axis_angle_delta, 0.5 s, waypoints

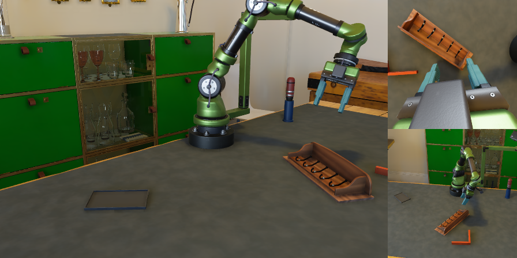R 400 91 192, -7 -40 -92, -95 -25 18, 62. Camera 920 -933 443, -71 65 -29, 68 74 0

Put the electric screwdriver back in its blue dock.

position: 3.2 -5.1 -0.6; rotation: -0.28 -0.33 -0.90 29.4
